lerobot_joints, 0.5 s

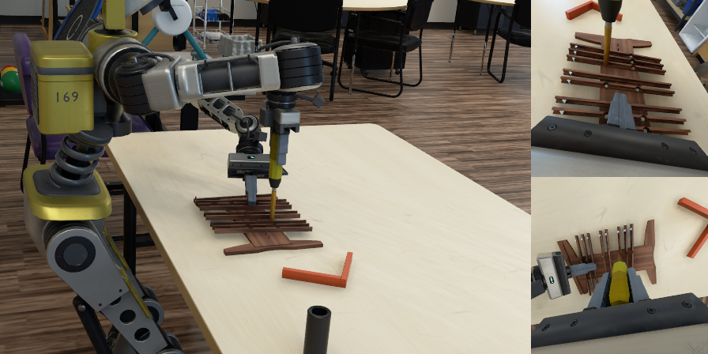R joints 106 34 -107 112 -81 78 76, 393 -106 938, 1 -1 -100, 0 -100 1, 31. L joints 61 36 -91 93 -63 44 -74, 375 -10 797, -21 -76 -61, -97 26 0, 0. Torso joints 385. Base. Camera -263 -1587 1481, 37 86 -34, 93 -37 7
{"right_j1.pos": 106.3, "right_j2.pos": 33.5, "right_j3.pos": -107.3, "right_j4.pos": 111.9, "right_j5.pos": -81.5, "right_j6.pos": 77.6, "right_j7.pos": 75.5, "right_grip.pos": 28, "left_j1.pos": 60.9, "left_j2.pos": 35.7, "left_j3.pos": -91.4, "left_j4.pos": 92.9, "left_j5.pos": -63.1, "left_j6.pos": 43.9, "left_j7.pos": -73.5, "left_grip.pos": 0, "t1.pos": 385.1, "forward.pos": 0.0, "left.pos": 0.0, "turn_left.pos": 0.0}

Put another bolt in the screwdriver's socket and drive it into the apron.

{"right_j1.pos": 105.9, "right_j2.pos": 33.6, "right_j3.pos": -107.5, "right_j4.pos": 111.8, "right_j5.pos": -81.9, "right_j6.pos": 77.2, "right_j7.pos": 75.3, "right_grip.pos": 19, "left_j1.pos": 60.9, "left_j2.pos": 35.6, "left_j3.pos": -91.7, "left_j4.pos": 92.6, "left_j5.pos": -63.3, "left_j6.pos": 43.9, "left_j7.pos": -73.4, "left_grip.pos": 0, "t1.pos": 384.6, "forward.pos": -0.1, "left.pos": 0.0, "turn_left.pos": 0.0}
